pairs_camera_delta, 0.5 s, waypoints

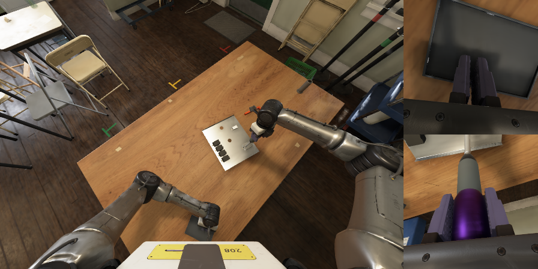R 279 6 664, 9 54 84, 88 -43 18, 36. L 21 499 729, -15 76 63, -96 -27 11, 7. Base. Head 0 69. Camera 883, 0 -36 -93

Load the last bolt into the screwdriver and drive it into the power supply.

R: position x=+0 y=-1 z=-1 grip=-36 | L: position x=+0 y=-1 z=-4 rotation rx=+0.1 ry=+0.0 rz=+0.0 grip=-7 | base forward=+0 left=+0 turn_left=+0.0
